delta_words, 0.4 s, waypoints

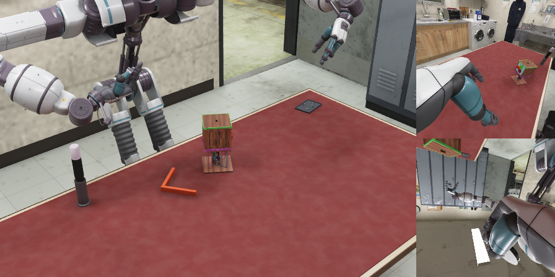R -257 745 1747, 60 -78 18, 33 44 84, 0, tips 29 55 100, 26 59 153, 9 55 93. L 436 853 2078, -59 80 -5, -8 0 100, 68, tips 22 3 153, 21 -118 155, 8 -54 93. Base. Camera 1180, -1 51 86, 100 2 0

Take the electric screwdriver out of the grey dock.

R left 82 down 32 near 28 tipaway 18 cw 13 tipleft 12 open 1t500500500i500501500m500500501 L right 0 tipaway 0t500500500m500500500 B500500500
